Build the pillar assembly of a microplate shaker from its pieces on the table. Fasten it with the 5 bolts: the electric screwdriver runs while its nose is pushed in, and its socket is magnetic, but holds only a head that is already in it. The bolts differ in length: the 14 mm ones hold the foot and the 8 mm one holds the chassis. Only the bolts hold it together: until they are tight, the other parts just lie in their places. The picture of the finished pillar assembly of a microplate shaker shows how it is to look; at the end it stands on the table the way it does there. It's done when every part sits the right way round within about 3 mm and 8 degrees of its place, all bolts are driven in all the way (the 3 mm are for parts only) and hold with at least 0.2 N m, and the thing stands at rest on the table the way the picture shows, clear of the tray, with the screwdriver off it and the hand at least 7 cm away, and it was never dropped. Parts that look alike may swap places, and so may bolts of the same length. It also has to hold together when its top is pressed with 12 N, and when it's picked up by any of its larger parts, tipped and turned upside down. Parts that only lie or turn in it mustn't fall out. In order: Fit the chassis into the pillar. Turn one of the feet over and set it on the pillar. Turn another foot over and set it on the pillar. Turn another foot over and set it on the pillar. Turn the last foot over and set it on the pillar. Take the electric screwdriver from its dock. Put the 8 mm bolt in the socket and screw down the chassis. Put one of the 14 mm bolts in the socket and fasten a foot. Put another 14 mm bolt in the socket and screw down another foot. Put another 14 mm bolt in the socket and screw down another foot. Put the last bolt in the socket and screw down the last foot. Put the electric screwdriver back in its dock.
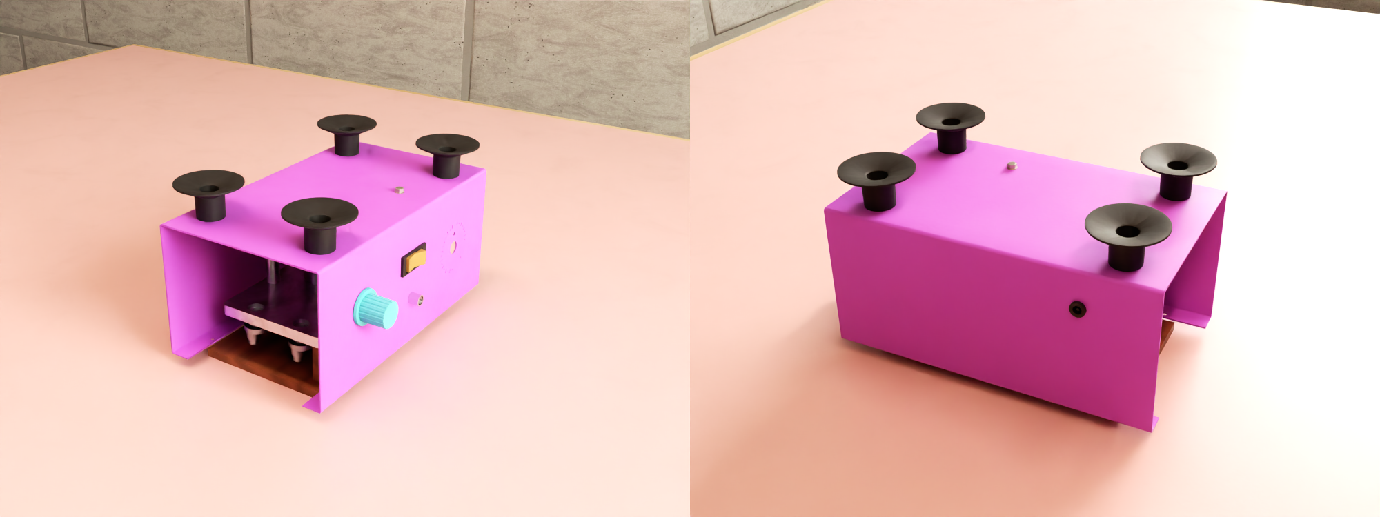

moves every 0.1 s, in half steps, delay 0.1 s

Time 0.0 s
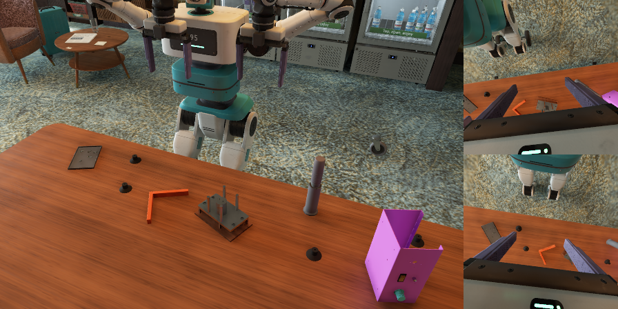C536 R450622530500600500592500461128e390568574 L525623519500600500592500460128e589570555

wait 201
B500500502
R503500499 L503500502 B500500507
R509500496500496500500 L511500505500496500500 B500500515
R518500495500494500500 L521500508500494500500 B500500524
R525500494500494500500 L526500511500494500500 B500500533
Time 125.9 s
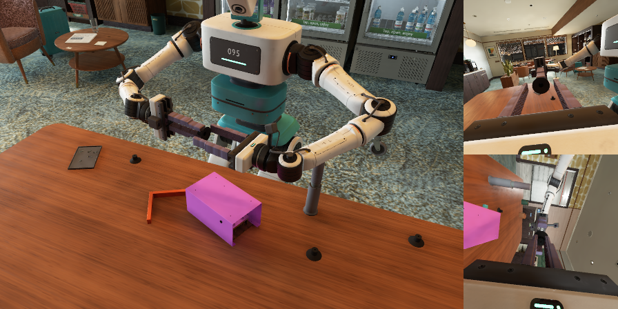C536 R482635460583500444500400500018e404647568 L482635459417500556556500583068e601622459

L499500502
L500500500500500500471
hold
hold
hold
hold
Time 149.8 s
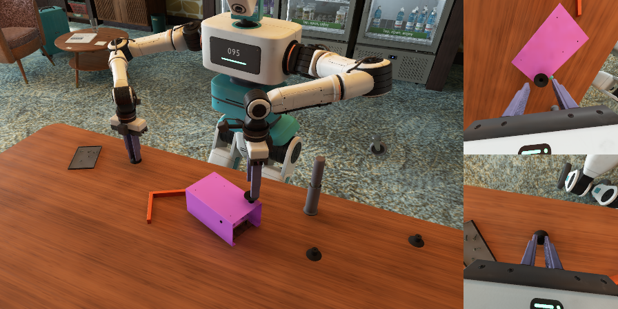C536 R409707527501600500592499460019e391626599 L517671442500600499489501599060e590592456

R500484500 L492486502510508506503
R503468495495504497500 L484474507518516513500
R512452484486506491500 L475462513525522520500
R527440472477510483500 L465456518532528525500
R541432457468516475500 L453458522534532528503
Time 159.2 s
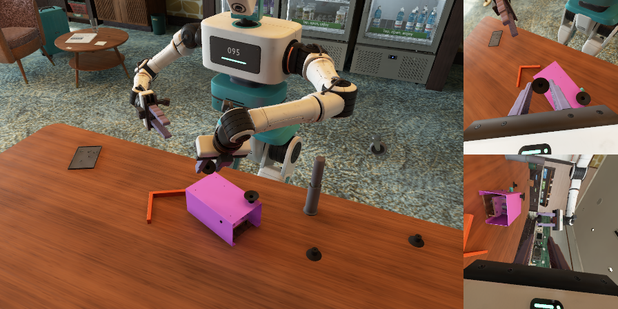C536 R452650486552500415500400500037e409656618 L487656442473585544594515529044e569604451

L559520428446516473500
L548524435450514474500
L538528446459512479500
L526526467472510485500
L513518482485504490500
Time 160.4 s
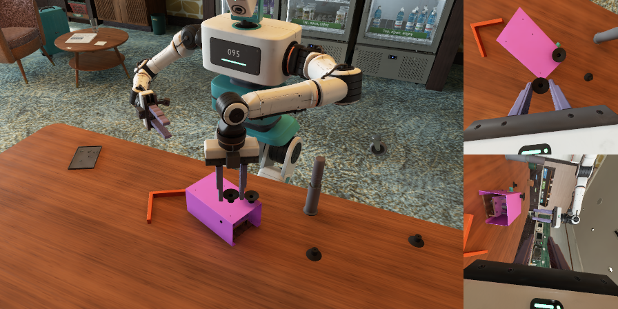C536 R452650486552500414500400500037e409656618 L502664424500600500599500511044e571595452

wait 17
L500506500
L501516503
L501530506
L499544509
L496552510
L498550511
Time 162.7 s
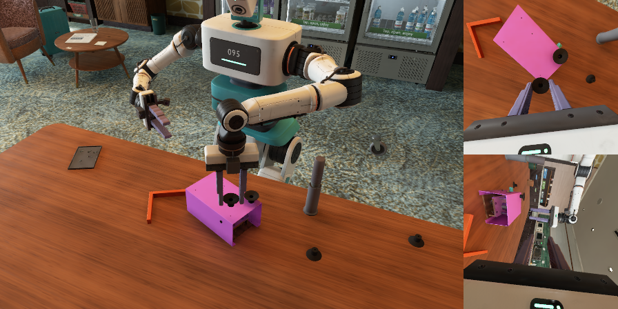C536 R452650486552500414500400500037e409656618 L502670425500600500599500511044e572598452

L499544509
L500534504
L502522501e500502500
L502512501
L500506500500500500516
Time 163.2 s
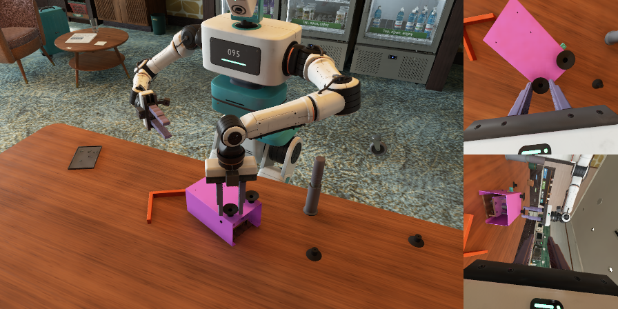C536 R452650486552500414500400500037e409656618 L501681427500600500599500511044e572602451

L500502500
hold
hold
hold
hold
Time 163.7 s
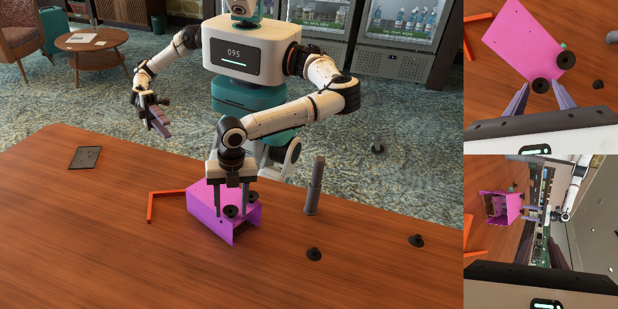C536 R452650486552500414500400500037e409656618 L501681427500600500599500511060e572602451

L500496500
L500488500
L500476500
L500462500
L500458500
L501466498
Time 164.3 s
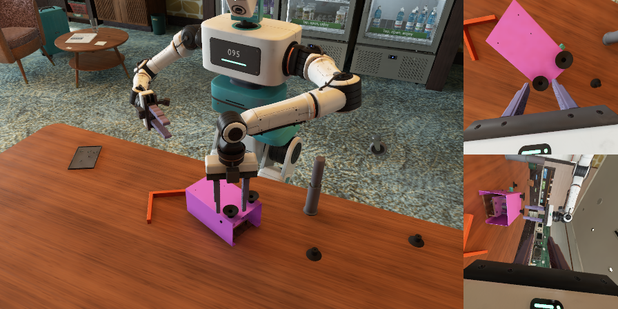C536 R452650486552500414500400500037e409656618 L501676427500600500599500511060e572600451

L501478498
hold
hold
hold
L500500500
hold
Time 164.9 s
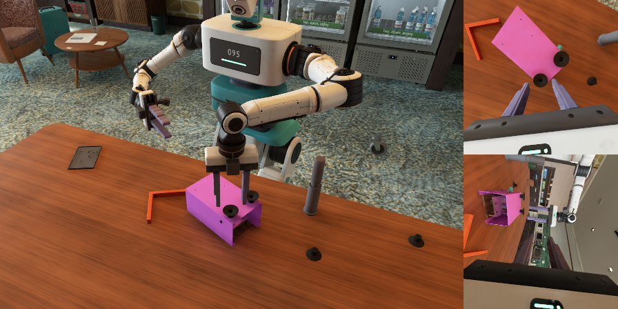C536 R452650486552500414500400500037e409656618 L502671427500600500599500511060e572598452

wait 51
L508500498500500500495
L522498495
L546498491500500500491
L573500485
L591502479500500500495
L599504477e581504518
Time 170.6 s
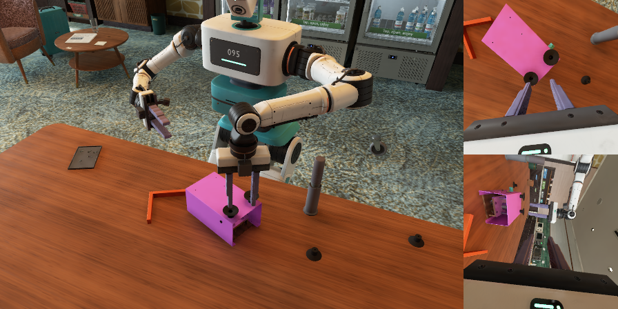C536 R452650486552500415500400500037e409656618 L511671425500600500599500511051e581598453

L601508478500500500496
L601512483
L601522483
L599528477
L593538476
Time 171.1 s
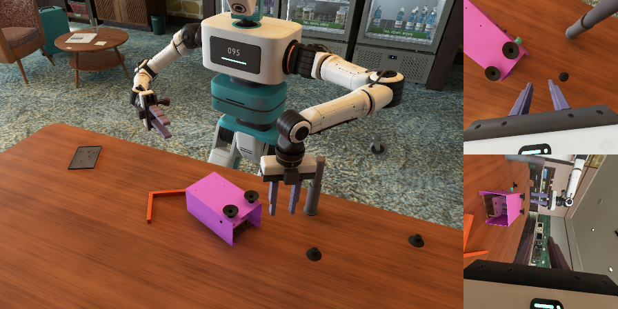C536 R452650486552500415500400500037e409656618 L539674419499600500599501511042e603602459

L585550478
L571562481
L553570484
L532564490
L517548496
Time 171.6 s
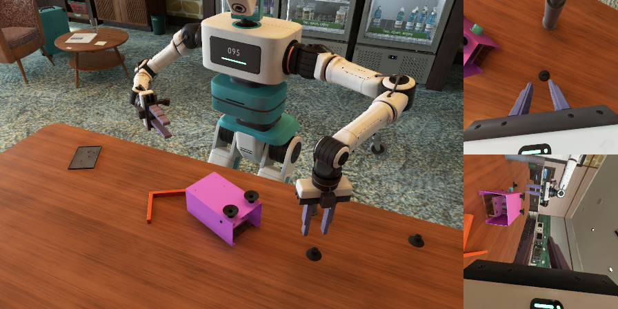C536 R452650486552500414500400500037e409656618 L560688414499600500599501511042e613608465

L504526500
L500510500
hold
hold
hold
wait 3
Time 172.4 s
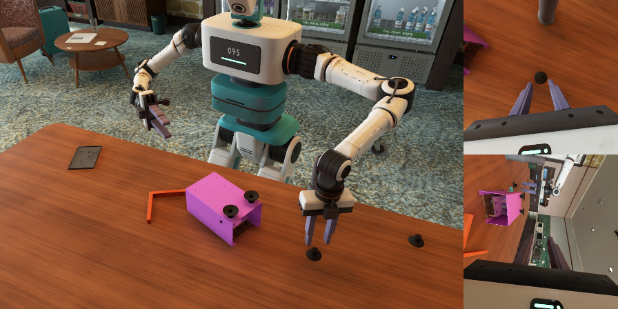C536 R452650486552500414500400500037e409656618 L562695413500600500599500511042e613609465

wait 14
L500512500
L501528503
L501542503
L502548501e488504493
Re498504499 L500542500
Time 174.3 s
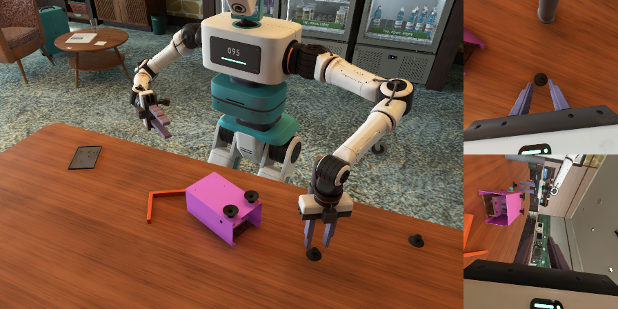C536 R452650486552500414500400500037e409656618 L562701414500600500599500511042e612611465

L499528502e493504496
Re496504500 L502514501
Le497494498
Re497504498
L498498499500500500471e497494498
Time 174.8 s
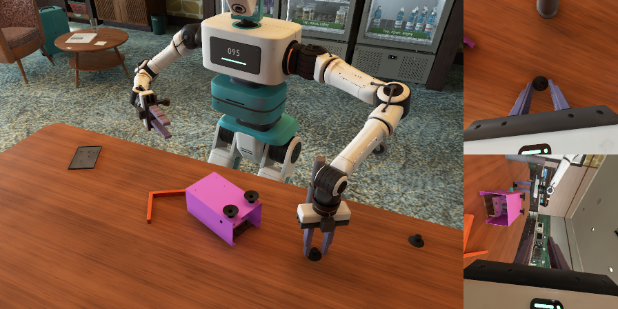C536 R452650486552500415500400500037e410656618 L562707414500600500599500511042e611612464

Re496504500
Le498494499
hold
hold
hold
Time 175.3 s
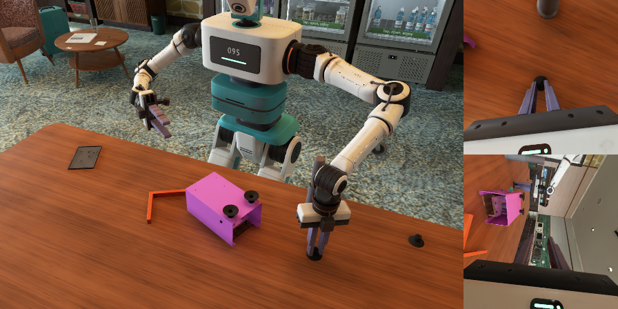C536 R452650486552500414500400500037e410656618 L562707414500600500599500511019e611611463

hold
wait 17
R500500500500500500514
R506500494500496500500 L500492500
R513500487500492500527 L497482501
R525500471500486500500e502524452 L492462505504496505500
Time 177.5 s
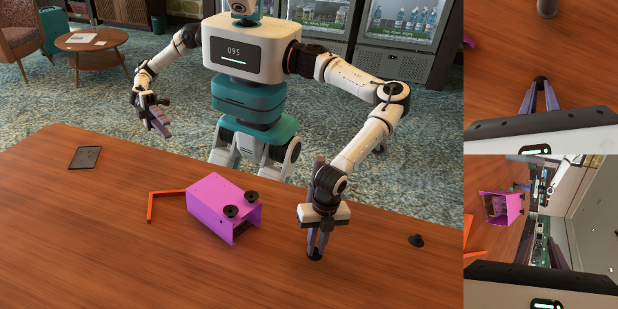C536 R452650486553500415500400500037e410657618 L562707414500600500599500511019e611611464

R541500457500478500509 L486442510509490513500
R552500448500472500500 L474426519518484521500
R559502440500470500500 L457418527526480530500
R563504438500470500500 L438420534531476534500
R567502443502470501500 L425428540534476536500
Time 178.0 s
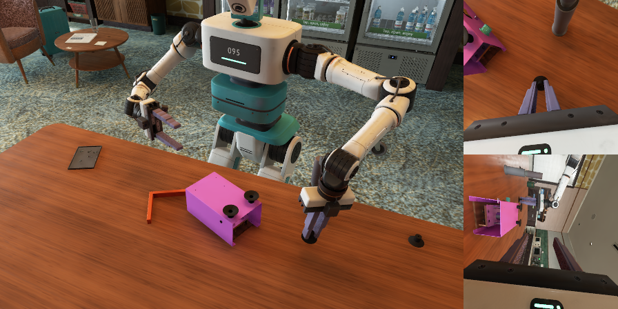C536 R464650474570499428499400501068e411664596 L556690418484598511596513523019e615609466

R560502453502474501500 L420438544537476535500
R551502464502482501500 L419444546538476533500
R537502476500490500500 L415448546539478532500e490500494
R521498485 L412450546539480532500
R510498492 L410452550542480531500
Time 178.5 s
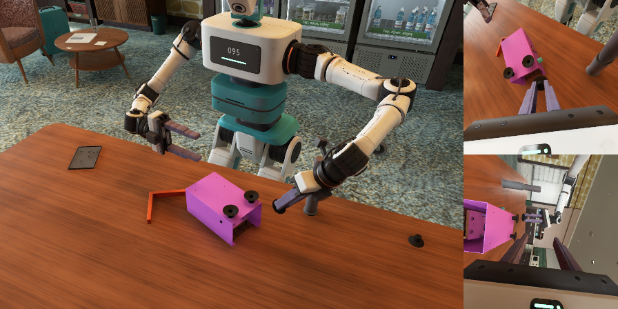C536 R479650462583499445499400500068e417664573 L534673429450580534581529551019e613609465

L410454552545482530500
L412456551546484529500
L413458549546486529500e481516488
L414460547547488527500
L413462545547490527500
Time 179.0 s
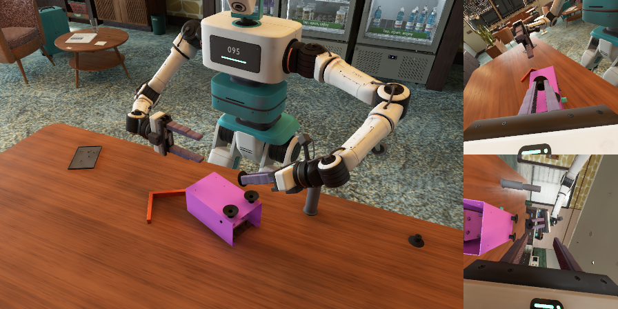C536 R480650461583499444499400500068e418664572 L510661443426545550564522574019e609613463

L417464545546492524500
L423466544544494523500
L440472536535496520500e471526489
L460482522523498512500
L479490511512498507500
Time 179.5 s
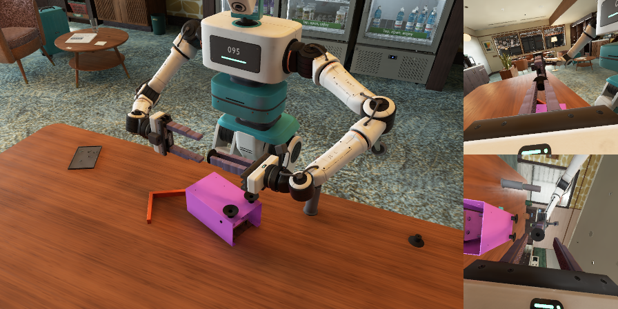C536 R480650461583499444499400500068e418664572 L489651454417506556556503583019e601621459

L492496505
hold
hold
hold
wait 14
R503500495
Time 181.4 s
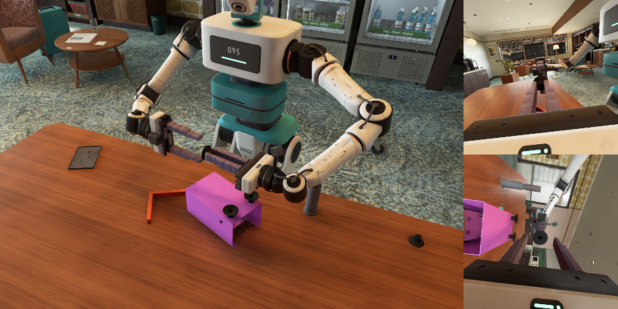C536 R480650461583499444499400500068e417664572 L486650456417500555555500583019e599622458

R508502491
R516502486
R520502484
R520500484
R517500485
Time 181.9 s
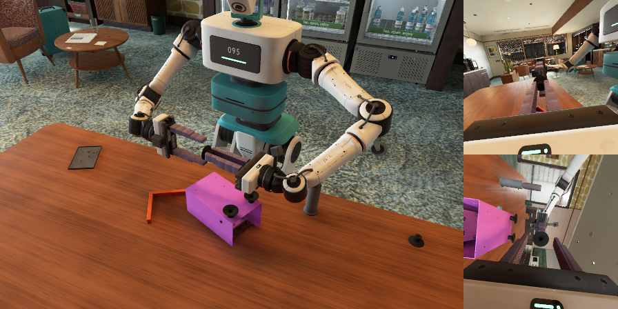C536 R483651458583499444499400500068e419665569 L486650456417500555555500583019e599622458

R515500488
R509500494
R504498498
hold
hold
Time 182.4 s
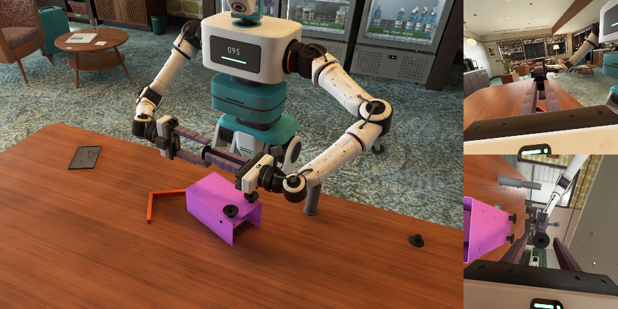C536 R486651456583499444499400500068e421665567 L486650456417500555555500583019e599622458

R500500500500500500471
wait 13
L500500500500500500517
hold
hold
hold
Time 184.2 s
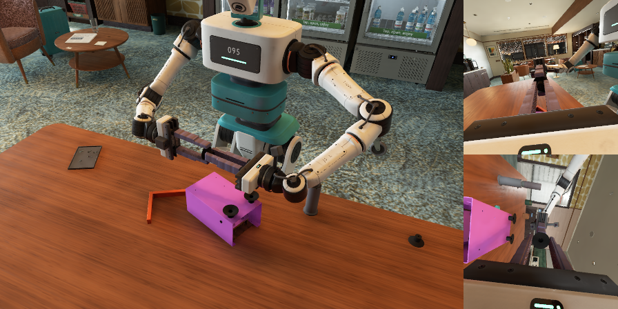C536 R486650456583499444499400500044e421664567 L486650456417500555555500583019e599622458

hold
hold
hold
L504500498
L511500493
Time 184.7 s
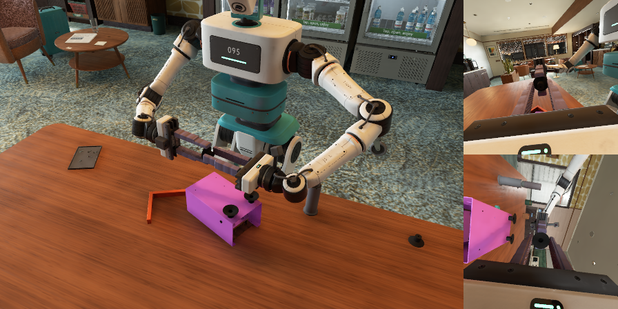C536 R486651456583499444499400500044e421664567 L486650456417500555555500583036e599622458

L522500488
L529498480
L532490480
L532478480
L525464483
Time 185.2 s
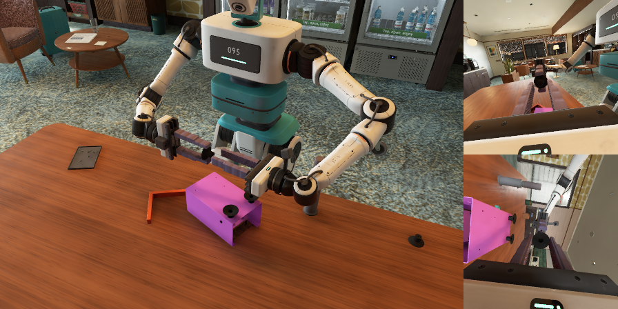C536 R486651456583499444499400500044e421664567 L493649451417500555555500583036e602622460

L514452490
L505454496
L500464500
L500480500
L502492501
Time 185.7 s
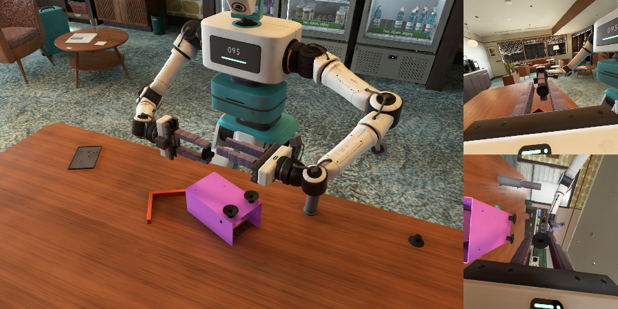C536 R486651456583499444499400500044e421664567 L495638449417500555555500583036e605618461

hold
hold
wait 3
B500500503
R508500498500498500500 L508500498500498500500 B500500513
R526500493500494500500 L526500493500494500500 B500500530
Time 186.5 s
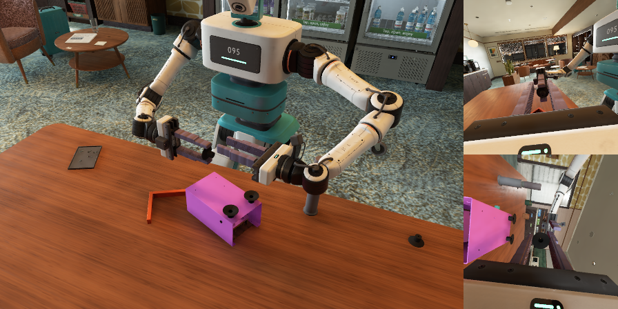C536 R487651456584499445499400500044e421664566 L497638449416500555555500584036e606618461

R546500487500488500500 L547500489500490500500 B500500546
R555500487502486501500 L557500491500488500500 B500500558
R550500491502490501500 L552500497500488500500 B500500564
R535500496499494502500 L537500502500492500500 B500500565
R515500498 L518500502 B500500561
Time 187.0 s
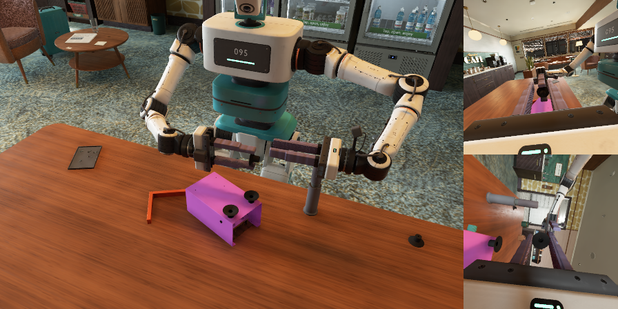C536 R523650450596499472499400500044e430663541 L533638446404500528528500596036e633616486

R496500500500500500500 L497500501 B500500551
R477500500500504500500 L476500497502506501500 B500500537
R459500498500510500500 L457500494502510501500e473502460 B500500520
R447500495500512500500e458502526 L444500491500512500500
R446500497501512498500 L447498490498512499500
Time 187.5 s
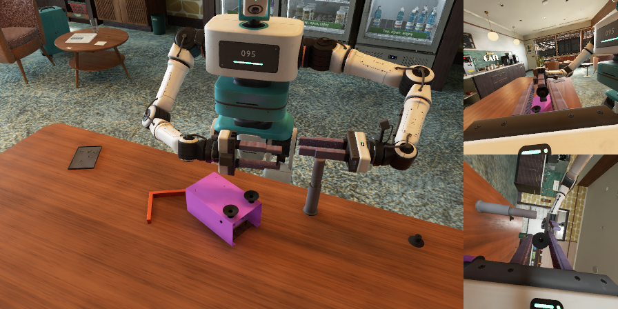C536 R536651450598500482500400500044e434664526 L547638448402500518518500598036e644616503

R461500499501508498500 L461500494500510500500
R481502500500504500500 L481502497
L494500499
R500500500
R498500499 L498500499
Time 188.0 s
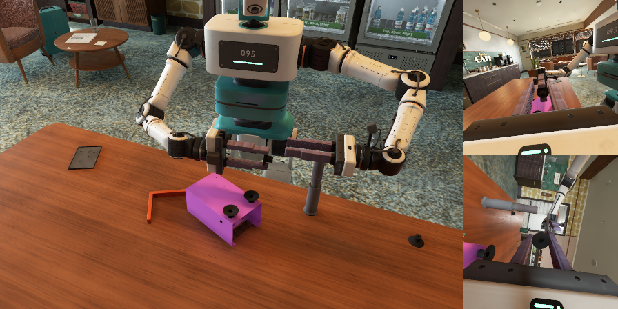C536 R528650450597500477500400500044e428664531 L539638447403500524524500597036e638616495

hold
L500500500
hold
L500500500
hold
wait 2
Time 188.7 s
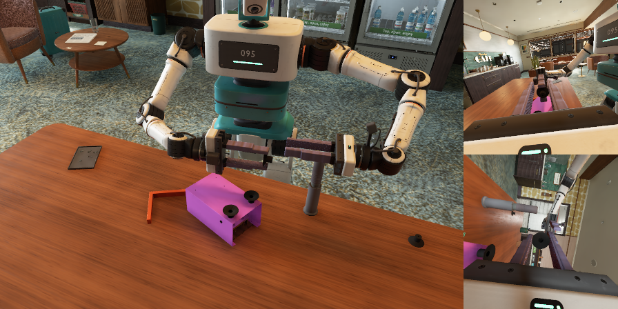C536 R528651450597500477500400500044e428664531 L539638447403500523523500597036e638616495

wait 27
R496500500501500503500 L506502499499500497504
R488502500504500509500 L518508495500500493500
R476506501508500521500 L535520489501500484500
R460508501513500536500 L557534484500500474500
R445510501516500546500 L576542481499498464500
R434512503519502552500 L587544479499498460500
